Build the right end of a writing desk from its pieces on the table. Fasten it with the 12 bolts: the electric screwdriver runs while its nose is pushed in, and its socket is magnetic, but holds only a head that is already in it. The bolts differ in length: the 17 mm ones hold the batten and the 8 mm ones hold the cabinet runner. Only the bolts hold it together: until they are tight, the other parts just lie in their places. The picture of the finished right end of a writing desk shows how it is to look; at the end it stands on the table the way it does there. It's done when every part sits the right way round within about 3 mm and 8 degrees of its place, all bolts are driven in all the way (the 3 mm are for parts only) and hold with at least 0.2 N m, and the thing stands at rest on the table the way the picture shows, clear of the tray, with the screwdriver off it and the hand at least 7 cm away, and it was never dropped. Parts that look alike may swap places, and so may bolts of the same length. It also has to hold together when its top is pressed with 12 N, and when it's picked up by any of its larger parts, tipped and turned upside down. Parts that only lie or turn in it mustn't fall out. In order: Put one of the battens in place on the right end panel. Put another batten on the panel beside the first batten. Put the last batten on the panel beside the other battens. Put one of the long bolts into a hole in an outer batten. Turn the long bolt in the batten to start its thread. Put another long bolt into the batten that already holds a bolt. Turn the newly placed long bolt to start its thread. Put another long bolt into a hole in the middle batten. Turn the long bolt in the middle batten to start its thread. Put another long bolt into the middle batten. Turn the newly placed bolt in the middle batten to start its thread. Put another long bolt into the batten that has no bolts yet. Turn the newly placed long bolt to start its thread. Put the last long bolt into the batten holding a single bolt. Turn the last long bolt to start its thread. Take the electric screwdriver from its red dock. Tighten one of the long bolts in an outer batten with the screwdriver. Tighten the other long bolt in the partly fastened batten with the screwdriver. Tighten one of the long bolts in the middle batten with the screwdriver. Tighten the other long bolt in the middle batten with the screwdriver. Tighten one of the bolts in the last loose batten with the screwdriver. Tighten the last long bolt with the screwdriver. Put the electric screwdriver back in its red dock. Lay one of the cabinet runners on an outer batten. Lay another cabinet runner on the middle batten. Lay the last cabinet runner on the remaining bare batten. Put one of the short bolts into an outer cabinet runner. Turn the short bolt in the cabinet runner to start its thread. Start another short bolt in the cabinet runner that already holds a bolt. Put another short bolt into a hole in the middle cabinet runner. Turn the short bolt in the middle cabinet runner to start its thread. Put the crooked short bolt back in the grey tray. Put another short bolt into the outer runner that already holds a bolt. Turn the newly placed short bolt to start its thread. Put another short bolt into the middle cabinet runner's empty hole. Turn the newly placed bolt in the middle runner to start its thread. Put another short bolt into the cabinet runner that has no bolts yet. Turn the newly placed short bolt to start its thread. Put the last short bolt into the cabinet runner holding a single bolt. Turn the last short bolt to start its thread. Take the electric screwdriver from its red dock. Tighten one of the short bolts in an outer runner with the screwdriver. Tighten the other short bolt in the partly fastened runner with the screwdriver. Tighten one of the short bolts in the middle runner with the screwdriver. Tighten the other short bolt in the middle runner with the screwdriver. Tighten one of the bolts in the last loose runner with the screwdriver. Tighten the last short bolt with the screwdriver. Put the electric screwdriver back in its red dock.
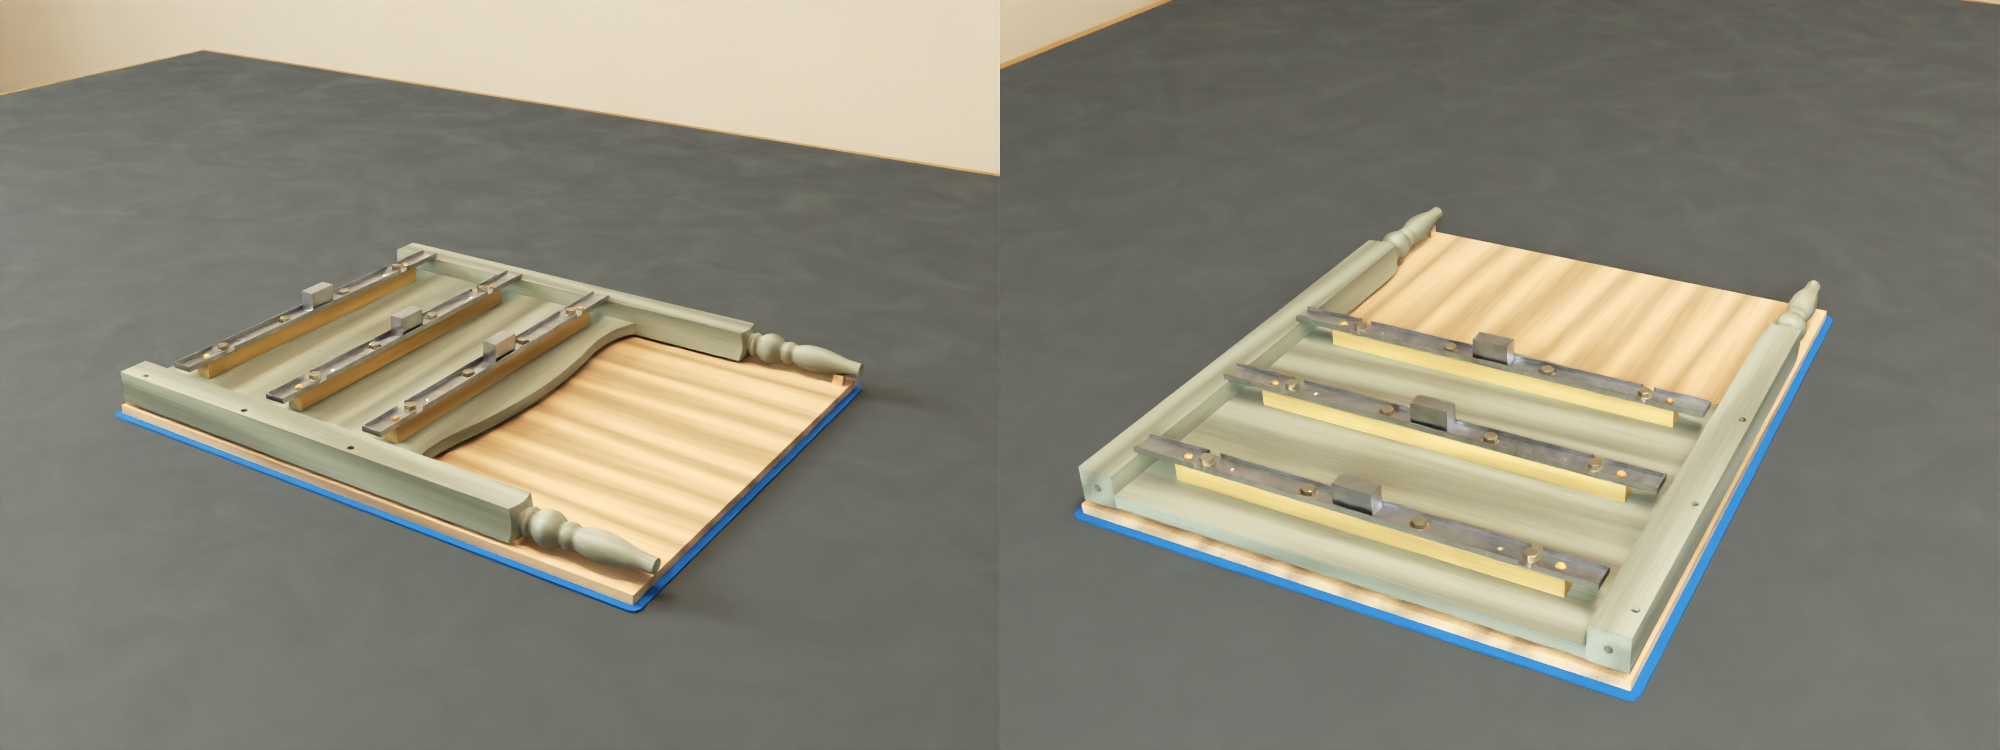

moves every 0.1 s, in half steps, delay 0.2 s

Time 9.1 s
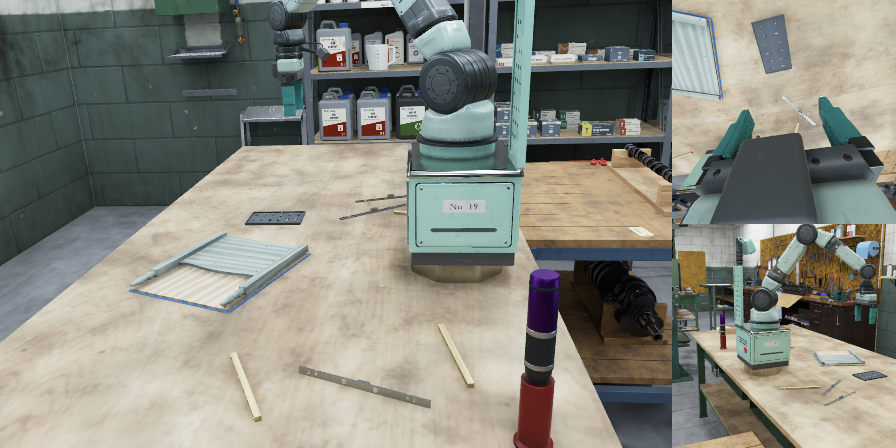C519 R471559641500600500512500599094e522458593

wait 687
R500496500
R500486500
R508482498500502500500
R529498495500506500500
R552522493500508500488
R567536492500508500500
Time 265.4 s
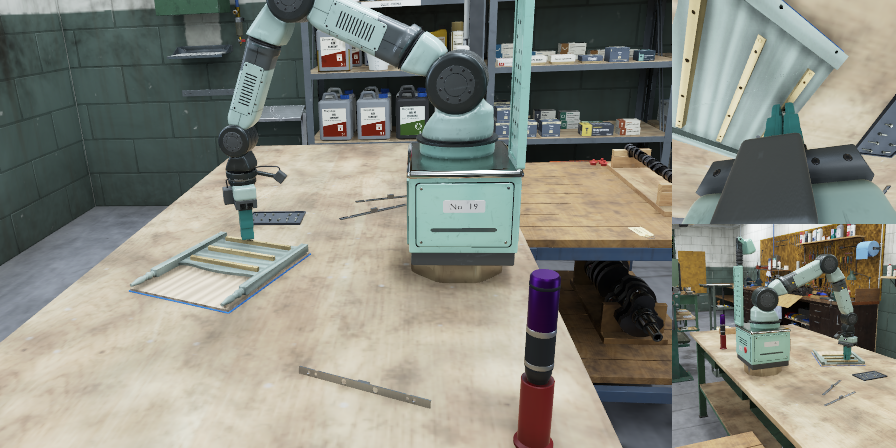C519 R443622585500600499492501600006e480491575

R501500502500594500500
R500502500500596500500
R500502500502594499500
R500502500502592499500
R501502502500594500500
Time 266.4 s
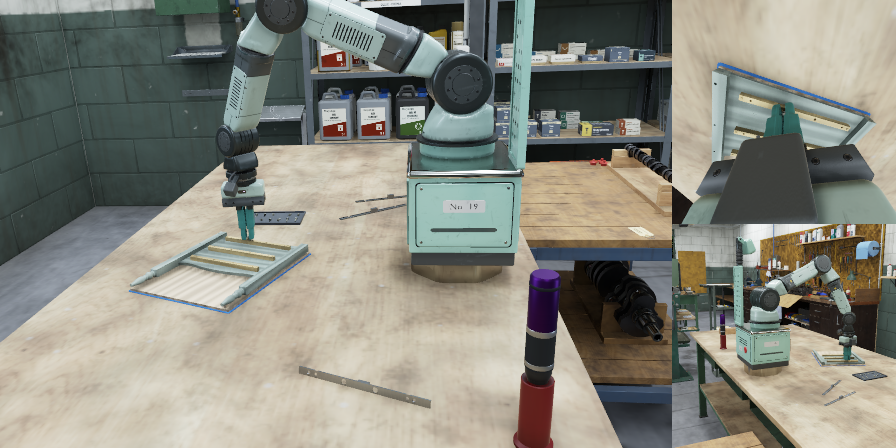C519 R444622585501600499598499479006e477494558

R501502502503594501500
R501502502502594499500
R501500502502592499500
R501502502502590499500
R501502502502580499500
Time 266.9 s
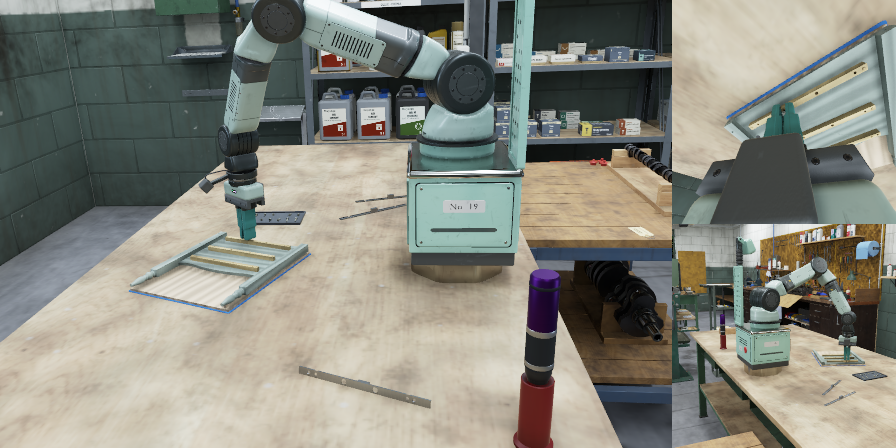C519 R444622585500600499545499411006e476498548

R501502502502560499500
R501502502502538499500
hold
hold
R501502502500500500500
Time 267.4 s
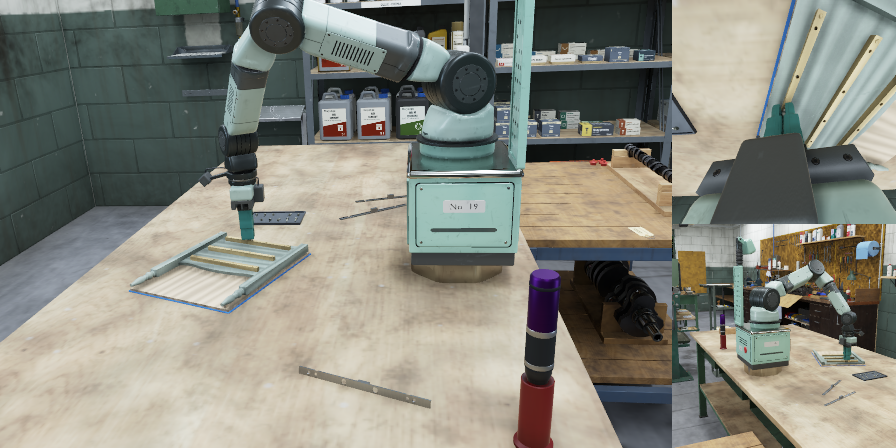C519 R444622585500600500498500400006e475501543

hold
hold
Re501496506
hold
hold
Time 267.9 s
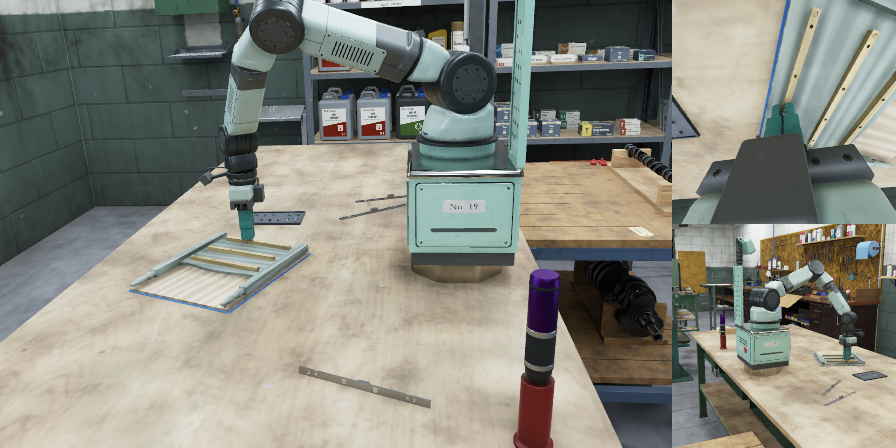C519 R444622585500600499497499400006e475500544

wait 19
R500500500
hold
hold
R501498502
hold
R501496502
hold
hold
hold
hold
hold
hold
hold
hold
hold
hold
hold
R501496502500500500508
hold
hold
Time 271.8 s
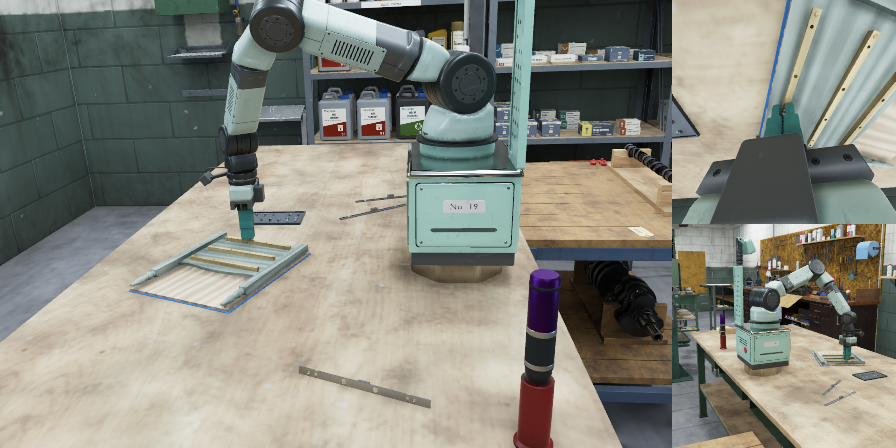C519 R444622585500600499498499400006e475500545

hold
hold
hold
hold
hold
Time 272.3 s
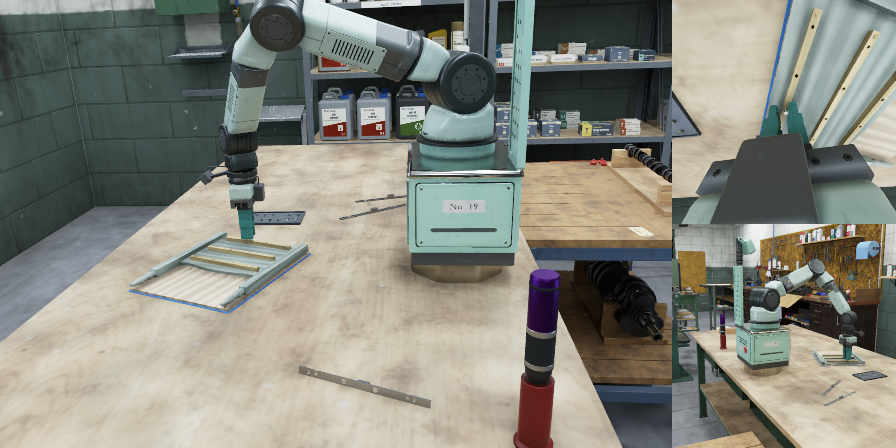C519 R444621585500600500498500400014e476500545

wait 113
R500498500
R500488500
R500478500502496499500
R503464510500486496500
R508456525500472491500
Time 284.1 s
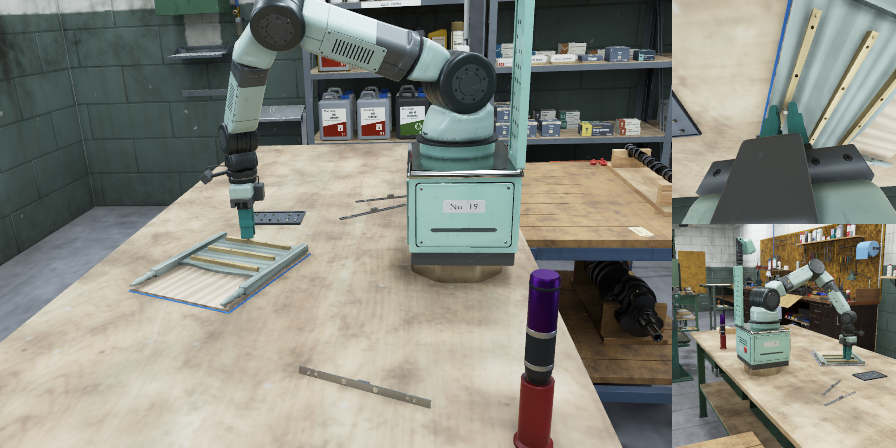C519 R444620585500600500498500400014e476498544

R516458552502460486500
R526464572503448483503
R531472592505444482500
R533482600506442481500
R536490605511442481495
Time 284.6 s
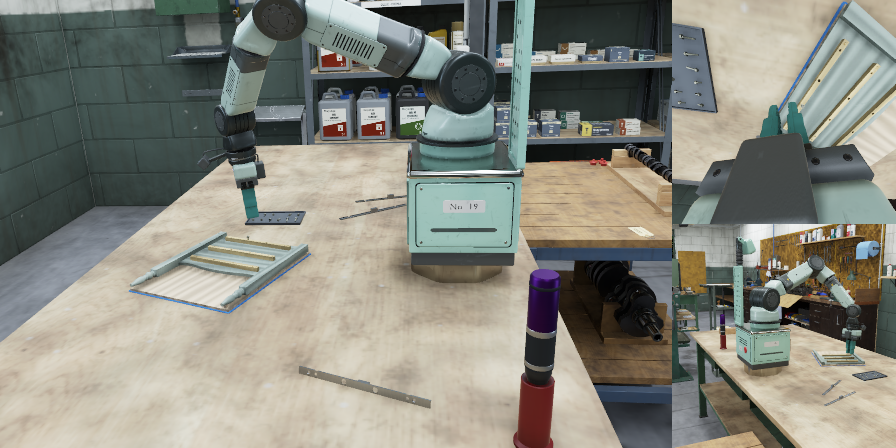C519 R448609598510599503532500405016e477494550

R535496603512442483500
R535502599514444487500
R535508594514446489506
R532514584513450489500
R529516573514454491500
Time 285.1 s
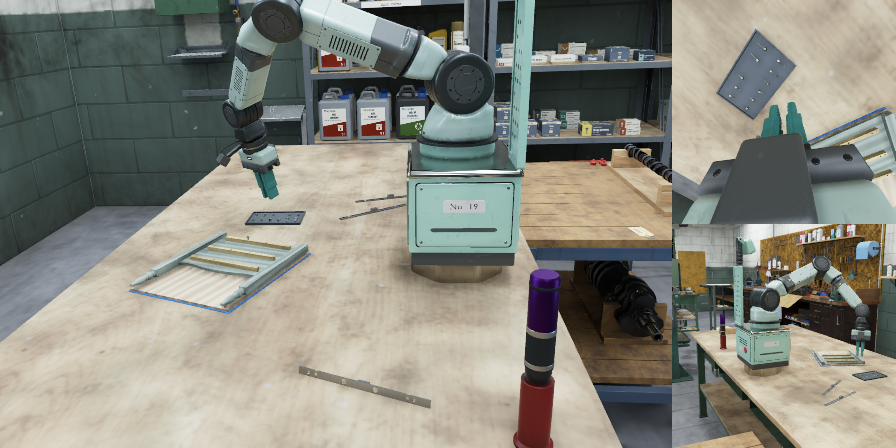C519 R457608625519596522576500435012e476497561

R522518558513462494500
R517520545509468496500
R511520532508474498500
R507516523508480498500
R503514512506486499500
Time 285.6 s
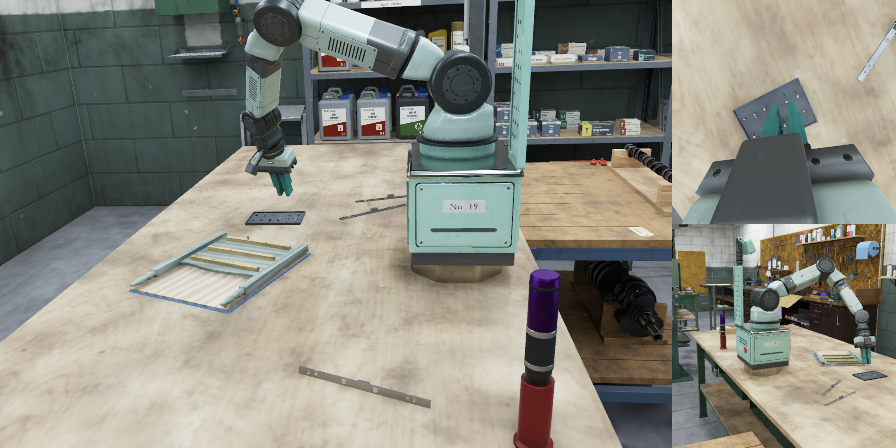C519 R463613643513591539595500470012e476499569

R504514507504490500500
R503512505502494499500
R501508502502494499500
R500506500
hold
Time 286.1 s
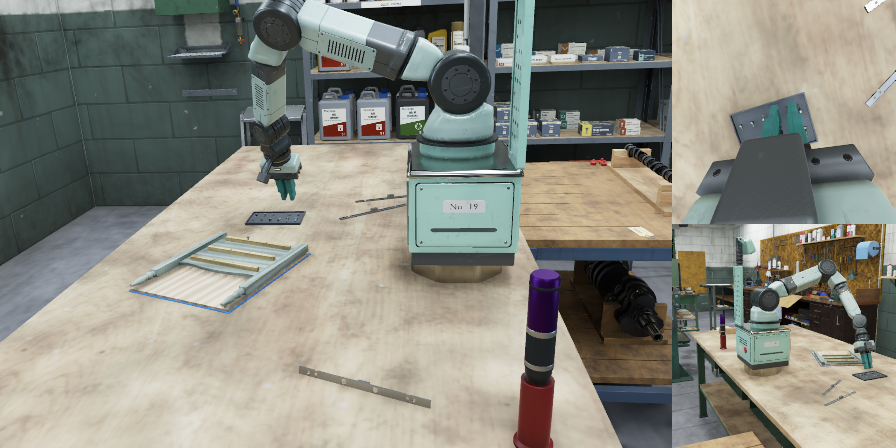C519 R464616645510590543598500478012e475501571

hold
hold
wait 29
R499504498502500499500
R497508495506500499500
R499510494513500498500
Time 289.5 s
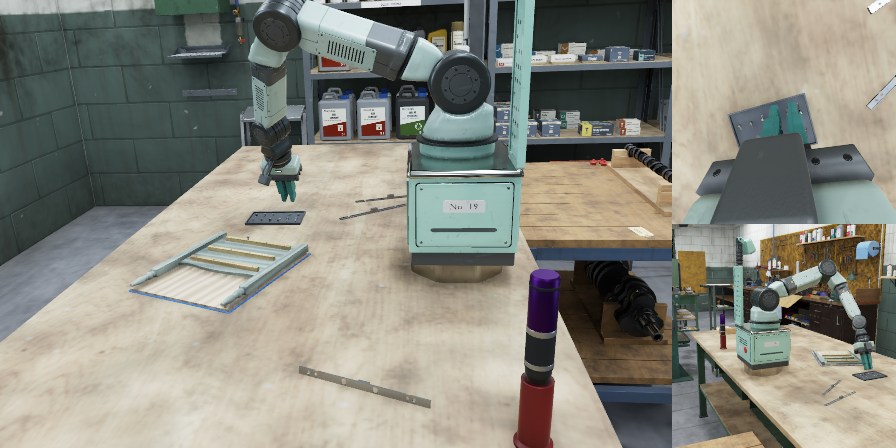C519 R464617645510589544598500479012e475502570

R501510497516500497500
R501510497520498495500
R502508499524498495500
R502508499524498495500
R500506500522500496500
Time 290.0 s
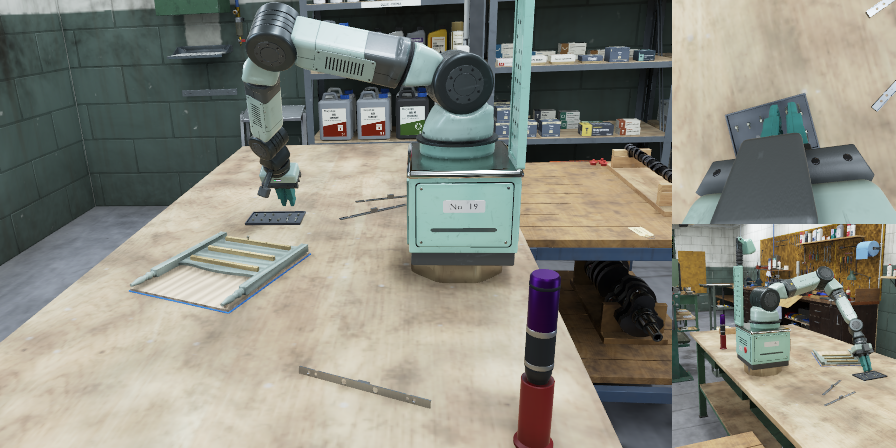C519 R464620644512581558598500480012e470513556

R500506500518500496500
R500504500513498496500
R500504500510498497500
R500506500508500498500
R500508500504500500500
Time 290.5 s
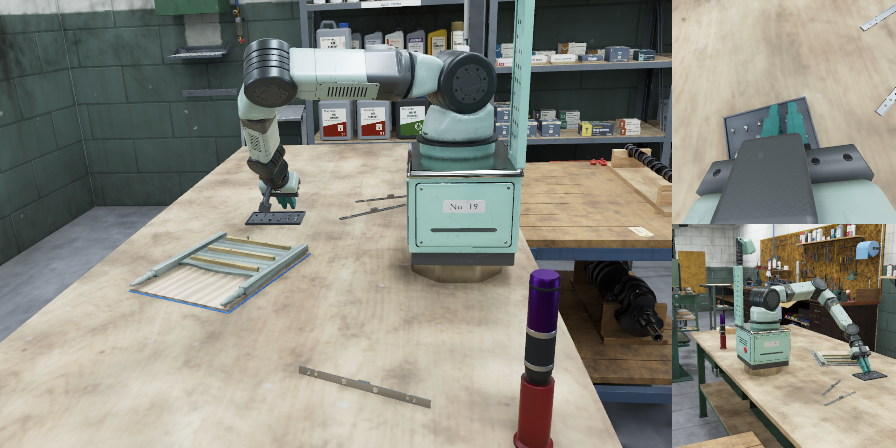C519 R464621644513571569598500481012e469527542

R500512500
R500510500
R500508500
hold
hold
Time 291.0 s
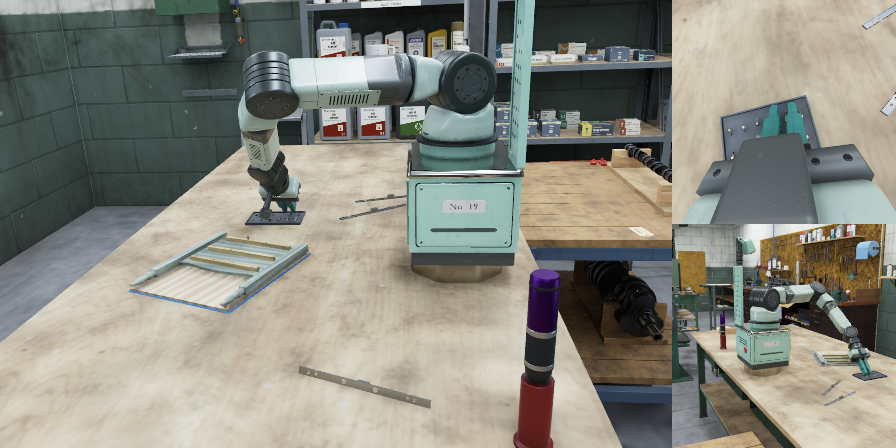C519 R464624644514569571598500481012e469531541

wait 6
R499502498
R497504499
R497506499
R500504500
R502504499
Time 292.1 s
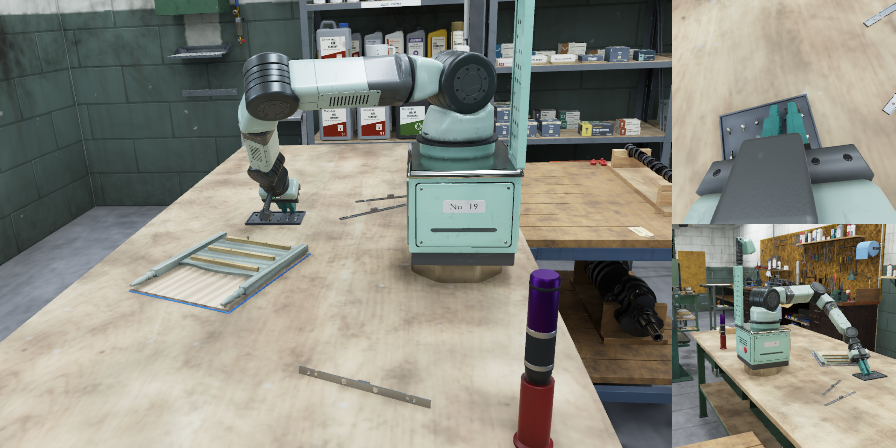C519 R463624644513569571598500481012e469532541

R500506500
hold
R500504500
R500504500
R500504500
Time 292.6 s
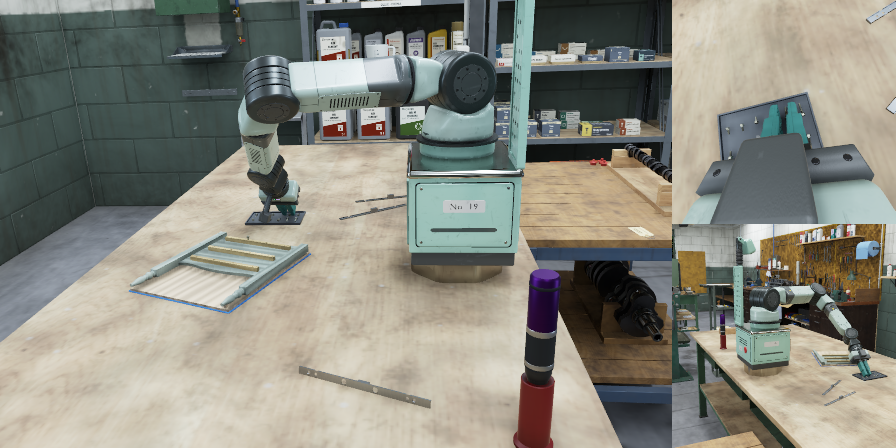C519 R463626644513569571598500481012e469533541

hold
hold
R500500500
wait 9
R501498502
hold
R500500500
hold
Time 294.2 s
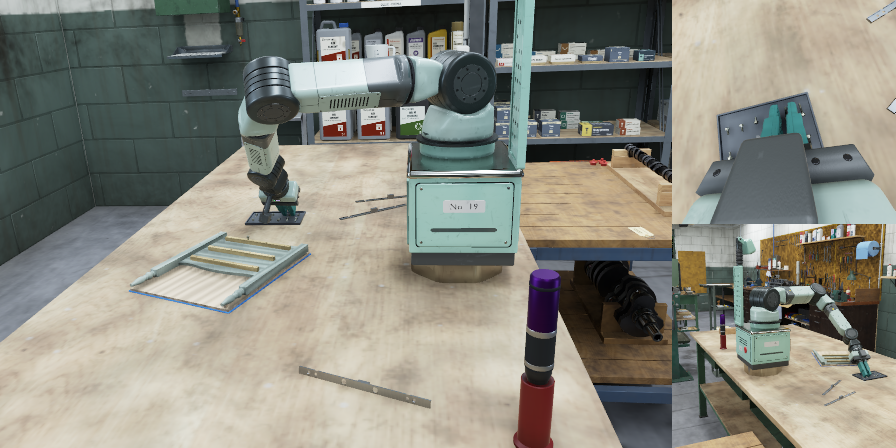C519 R463626644513569571598500481012e469533541

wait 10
R500500500500500500496
hold
R500500500500500500496
R500500500500500500497
hold
hold
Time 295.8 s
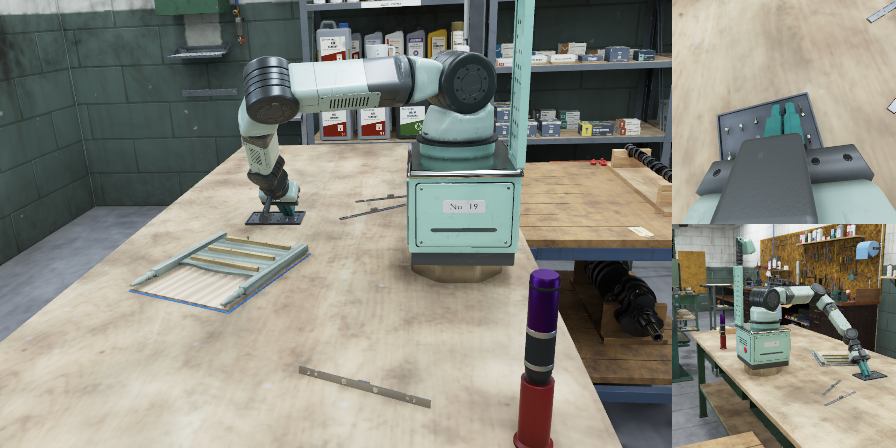C519 R463626644513569571598500481006e469533541

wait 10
R500498500
R500490500
R502478499500498500500
R501468497494488501500
R499460494487474502500
R497460484480462501500
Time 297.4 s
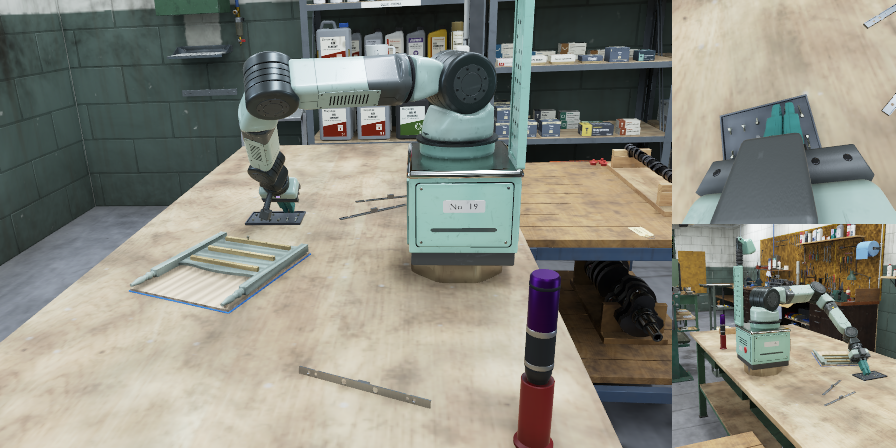C519 R464622643511571570599500485006e469526542

R495462471475452499500
R493466463471446496500
R492474457471444494500
R491480453471444492500
R491482449471442490500
